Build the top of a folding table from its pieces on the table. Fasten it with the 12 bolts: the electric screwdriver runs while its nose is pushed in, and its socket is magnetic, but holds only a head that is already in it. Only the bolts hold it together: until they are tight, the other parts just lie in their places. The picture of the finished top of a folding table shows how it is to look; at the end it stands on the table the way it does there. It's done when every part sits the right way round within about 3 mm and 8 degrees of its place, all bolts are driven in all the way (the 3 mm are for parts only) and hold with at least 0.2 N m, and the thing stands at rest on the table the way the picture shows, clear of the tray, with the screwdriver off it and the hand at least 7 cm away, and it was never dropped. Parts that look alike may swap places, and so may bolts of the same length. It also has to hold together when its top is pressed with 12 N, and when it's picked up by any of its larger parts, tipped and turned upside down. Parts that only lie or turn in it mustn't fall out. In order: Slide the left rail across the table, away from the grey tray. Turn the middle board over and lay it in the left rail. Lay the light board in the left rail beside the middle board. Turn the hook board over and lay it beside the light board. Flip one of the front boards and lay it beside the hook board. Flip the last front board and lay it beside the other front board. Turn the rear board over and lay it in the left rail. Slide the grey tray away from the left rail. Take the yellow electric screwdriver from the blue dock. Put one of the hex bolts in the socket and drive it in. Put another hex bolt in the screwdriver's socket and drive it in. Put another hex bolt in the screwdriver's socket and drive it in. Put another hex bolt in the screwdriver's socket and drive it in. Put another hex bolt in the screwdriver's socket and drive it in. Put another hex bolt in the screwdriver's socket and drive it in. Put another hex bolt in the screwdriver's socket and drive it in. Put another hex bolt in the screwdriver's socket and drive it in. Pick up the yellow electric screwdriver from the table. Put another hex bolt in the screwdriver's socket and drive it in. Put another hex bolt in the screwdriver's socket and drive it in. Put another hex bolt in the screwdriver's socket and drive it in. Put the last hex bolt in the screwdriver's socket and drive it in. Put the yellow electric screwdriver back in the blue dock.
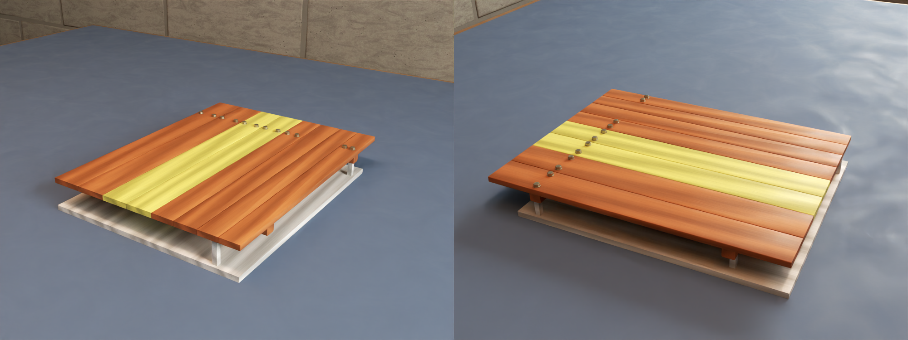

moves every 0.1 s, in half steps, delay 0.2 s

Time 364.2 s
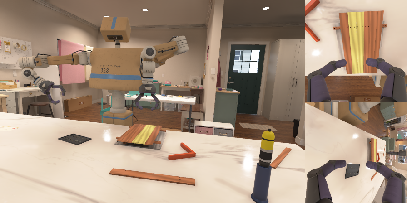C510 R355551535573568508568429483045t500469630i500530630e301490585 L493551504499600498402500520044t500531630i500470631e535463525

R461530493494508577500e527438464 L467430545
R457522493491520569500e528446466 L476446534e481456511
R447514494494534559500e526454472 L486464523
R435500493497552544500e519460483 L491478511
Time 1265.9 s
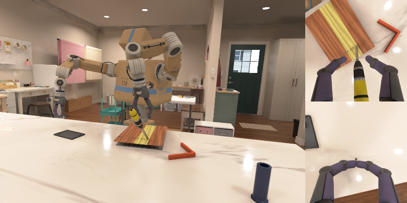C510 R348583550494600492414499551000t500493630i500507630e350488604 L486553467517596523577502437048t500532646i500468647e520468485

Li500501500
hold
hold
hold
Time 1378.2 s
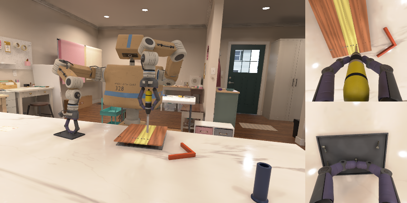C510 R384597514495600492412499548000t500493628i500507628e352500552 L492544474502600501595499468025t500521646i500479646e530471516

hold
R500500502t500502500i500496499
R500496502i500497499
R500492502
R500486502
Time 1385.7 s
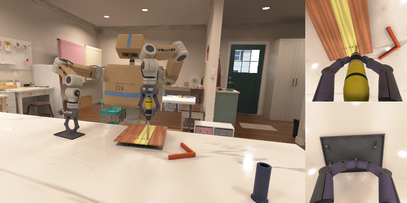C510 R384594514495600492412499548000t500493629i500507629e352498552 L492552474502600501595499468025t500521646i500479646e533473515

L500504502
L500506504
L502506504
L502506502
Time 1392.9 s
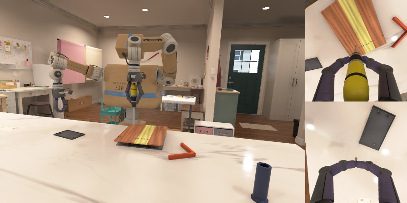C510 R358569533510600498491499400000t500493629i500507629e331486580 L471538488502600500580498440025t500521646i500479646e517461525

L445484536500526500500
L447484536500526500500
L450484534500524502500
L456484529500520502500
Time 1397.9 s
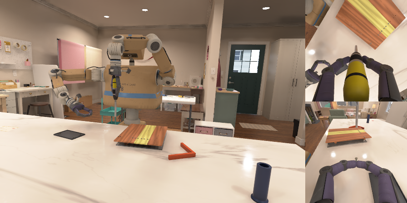C510 R406574527582537457455497411000t500494629i500506630e321515595 L445532504501600500552499414025t500521646i500479646e498459535

R566508467491506487500
R564506469491508489500
R566506471491510489500
R562506473493512488500e541548459
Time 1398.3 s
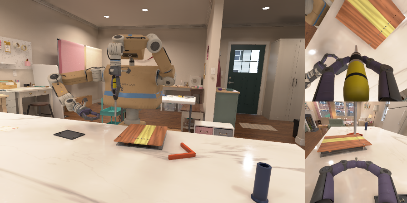C510 R420576519584526453452497413000t500494629i500506630e327525583 L445532504501600500552499414025t500521646i500479646e498459535

R558506476493514490500
R554502478493514490500
R551502480493516490500
R547498484493518492500
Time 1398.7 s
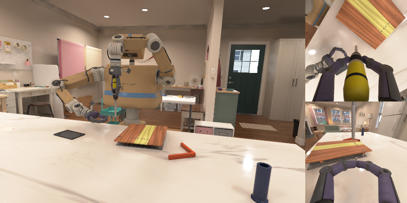C510 R433577513582516445445497417000t500494629i500506630e335535575 L445532504501600500552499414025t500521646i500479646e498459535

R543498489494518494500
R537496491494518494500
R536494493494520494500e541542491
R530492498496522496500
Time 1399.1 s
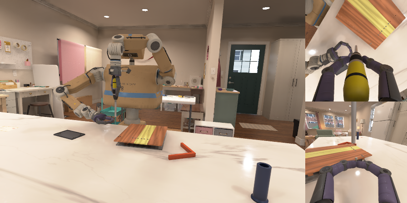C510 R442578508576509435435497424000t500494629i500506630e343545571 L445532504501600500552499414025t500521646i500479646e498459535

R526490502496524496500
R521488506496524498500
R517488507498522498500
R512488505498520498500
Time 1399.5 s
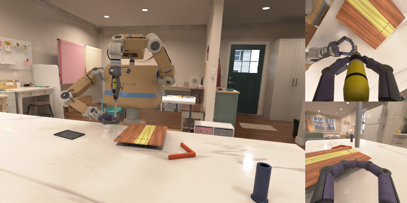C510 R449576507565504424424497435000t500494629i500506630e352554571 L445532504501600500552499414025t500521646i500479646e498459535

R510488503498518498500i500496497
R510490501500512500500
R510490497500508500500
R508492493
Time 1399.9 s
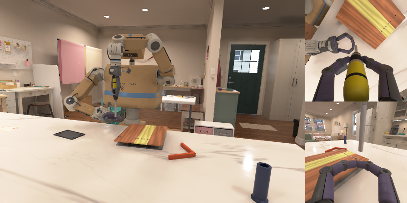C510 R451574507554502416416497446000t500494629i500506630e359562573 L445532504501600500552499414025t500521646i500479646e498459535

R508492493
R506494496
hold
hold
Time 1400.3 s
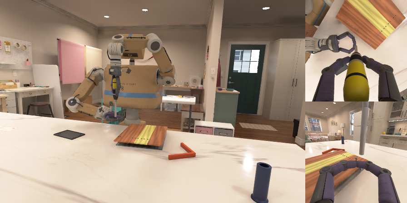C510 R452573506551502414414497449000t500494629i500506630e362563573 L445532504501600500552499414025t500521646i500479646e498459535

hold
hold
hold
hold
hold
hold
hold
hold
hold
hold
hold
hold
hold
hold
hold
hold
hold
hold
hold
hold
hold
hold
hold
hold
hold
hold
hold
hold
hold
hold
hold
hold
Ri500495497
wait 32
R500496502 L502496502500496500500
R498496500 L502496502500490500500
R494494498e493488492 L504496502500482500500i500533483
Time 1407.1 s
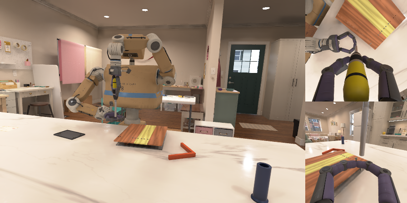C510 R453573506551502414414497449000t500494629i500506630e363563573 L445532504501600500552499415025t500521646i500479646e498459535

R492492497 L504496504500472500500
R492492497 L502496504500470500500
R494494498 L502498502500476500500
R496494500 L502498502500484500500
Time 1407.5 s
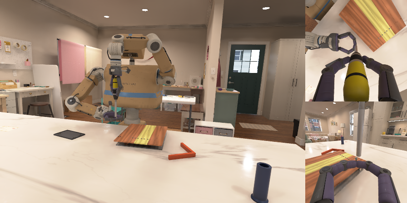C510 R451572505551502414414497449000t500494629i500506630e361562572 L445532503501600500565499424025t500521646i500479646e497459534

R498494500
R500496500
hold
hold
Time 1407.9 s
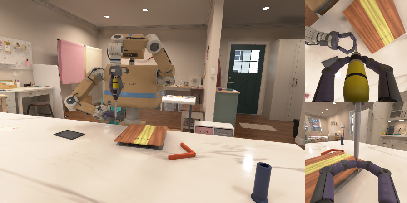C510 R450572504551502414414497449000t500494629i500506630e360561572 L445532503502600500572499431025t500521646i500479646e497460534

hold
hold
Rt500502500
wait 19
L502498502
L502500502
hold
L502498504
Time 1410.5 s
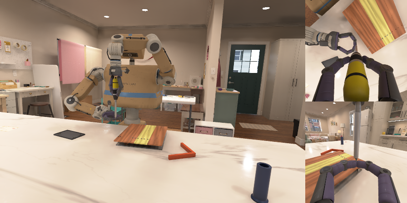C510 R450572504551502414414497449000t500494630i500506630e360561572 L445532503502600500572499430025t500521646i500479646e497460534

L502496504498494500500
L502496502500488500500
L502498502500486500500
L502498502500486500500
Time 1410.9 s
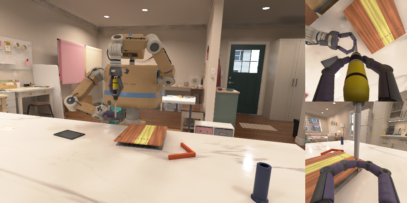C510 R450572504551502414414497449000t500494630i500506630e360561572 L445532503502600500574499433025t500521646i500479646e497460534

L504496504500488500500
R502496502 L502496504500488500500
L502498502500490500500
Rt500501499 L502498502500492500500
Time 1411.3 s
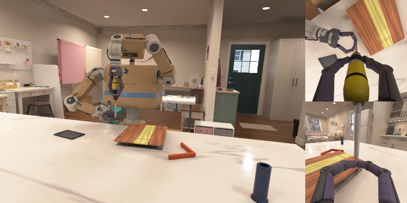C510 R450572504551502414414497449000t500494630i500506630e360561572 L445532502502600500580499440025t500521646i500479646e497461533

L504498504500492500500
L504496504500492500500
Ri500495496 L502496502500492500500
L502498502500492500500
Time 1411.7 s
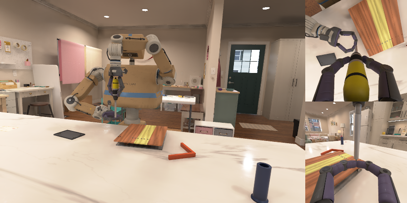C510 R450572504551502414414497449000t500494629i500506630e360561572 L445532502502600500584499446025t500521646i500479646e497461533

L502498504500494500500
L502496504500494500500
L502496502500494500500
L504498502500494500500
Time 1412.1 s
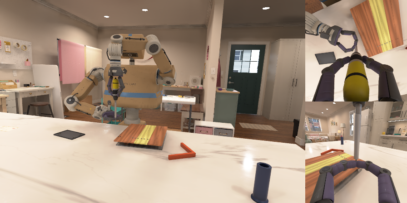C510 R450572504551502414414497449000t500494629i500506630e360561572 L445532502502600501587499450025t500521646i500479646e496462533

L504498504500492500500
L504496504498492500500
L502496502500494500500
L502498502500492500500
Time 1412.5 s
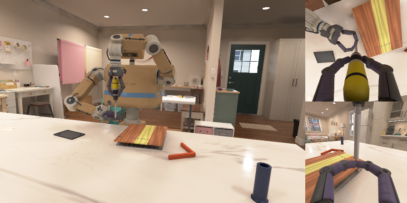C510 R450572504551502414414497449000t500494629i500506630e360561572 L445533502502600501589499454025t500521646i500479646e496462532

L502498504500492500500
L504498504500492500500
L502498502500490500500
L502496502500490500500
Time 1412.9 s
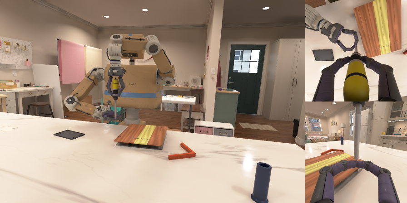C510 R450572504551502414414497449000t500494629i500506630e360561572 L446533502502600501592499460025t500521646i500479646e496462532

L502496504500488500500
L502498504500486500500
L504498502500484500500
L504496502500482500500
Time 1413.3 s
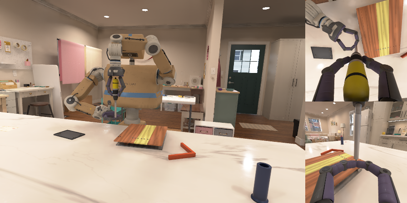C510 R450572504551502414414497449000t500494629i500506630e360561572 L446532502502600501595499468025t500521646i500479646e496463532

L502496504500488500500
L502498504500498500500
hold
L504498502500502500500
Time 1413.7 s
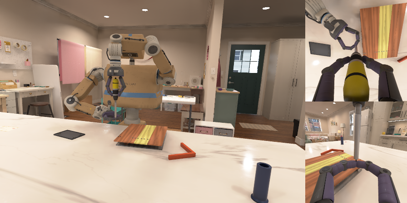C510 R450572504551502414414497449000t500494629i500506630e360561572 L446533501502600501597498477025t500521646i500479646e496463532

hold
hold
Le496510494
hold
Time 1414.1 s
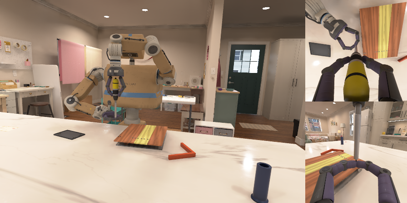C510 R450572504551502414414497449000t500494629i500506630e360561572 L446533501502600501597499476025t500521646i500479646e496463532

L502498504
hold
hold
hold
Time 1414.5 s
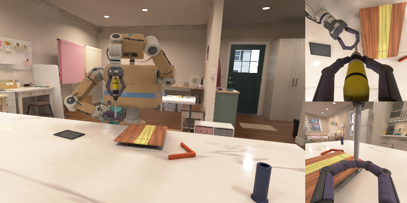C510 R450572504551502414414497449000t500494629i500506630e360561572 L446533501502600501597499476025t500521646i500479646e495464531

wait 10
L502496502
hold
L504494504
L504494504e504494506
Le502494506
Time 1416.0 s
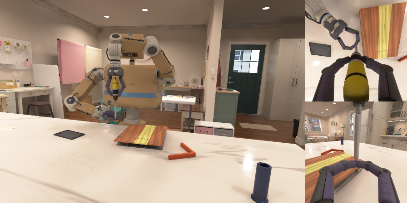C510 R450571504551502414414497449000t500494629i500506630e360561572 L446532501502600501597498476025t500521646i500479646e495464531

hold
hold
hold
hold
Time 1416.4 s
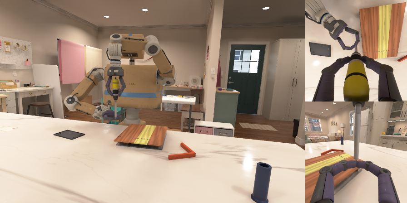C510 R450571504551502414414497449000t500494629i500506630e360561572 L446532501502600501597498476025t500521646i500479646e496463532

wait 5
Rt500501500i500496497
Ri500499499
Rt500499500i500501500
Rt500497500i500503500
Rt500494500i500505500
Rt500491500i500509500 L502496502
Ri500507501
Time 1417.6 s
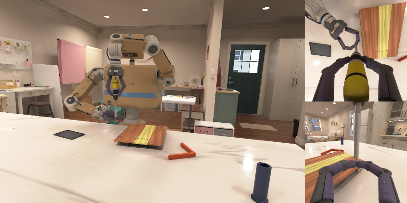C510 R450572504551502414414497449000t500493629i500507630e360561572 L446532501502600501597499476025t500521646i500479646e496463532

Ri500505501
hold
R502498502
Rt500500501
hold
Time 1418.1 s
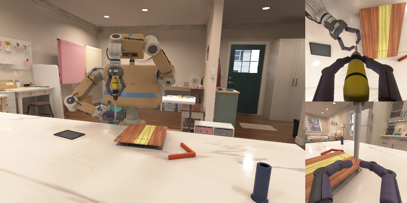C510 R450572504551502414414497449015t500484629i500515631e360561572 L446532501502600501597498476025t500521646i500479646e495463532

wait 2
R500498506
R495502512
R489506519
R488508523
R490508523
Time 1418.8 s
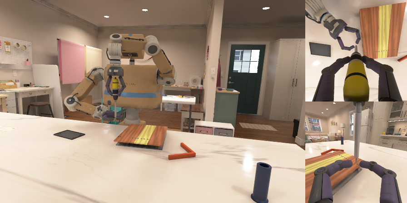C510 R449572505551502414414497449015t500484630i500515631e359561572 L446532501502600501597498476025t500521646i500479646e495463532

R495504516
R501500508
hold
hold
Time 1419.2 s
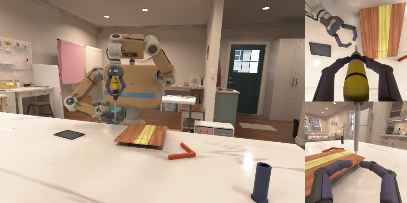C510 R447574509551502414414497449015t500484630i500515631e357562576 L446532501502600501597498476025t500521646i500479646e495463532

hold
hold
hold
hold
hold
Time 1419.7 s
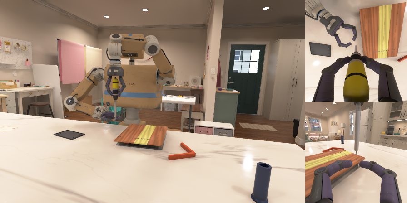C510 R447574509551502414414497449015t500484630i500515631e357562576 L446532501502600501597498476025t500521646i500479646e495463532

hold
hold
hold
hold
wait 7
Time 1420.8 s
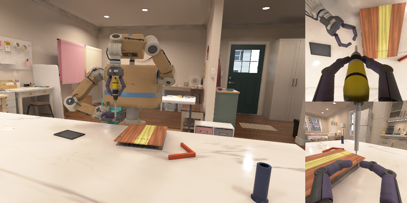C510 R447574509551502414414497449015t500484630i500515631e357562576 L446532501502600501597498476025t500521646i500479646e495463532

hold
hold
hold
hold
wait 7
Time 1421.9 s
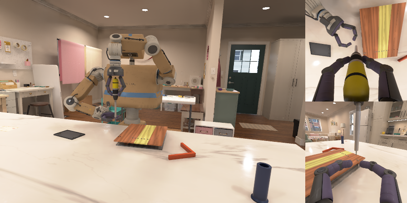C510 R447574509551502414414497449015t500484630i500515631e357562576 L446532501502600501597498476025t500521646i500479646e495463532

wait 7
Lt500477491
hold
hold
hold
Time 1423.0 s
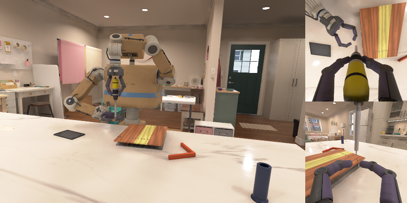C510 R447574509551502414414497449015t500484630i500515631e357562576 L446532501502600501597498476025t500521646i500479646e495463532

Lt500477490
hold
hold
hold
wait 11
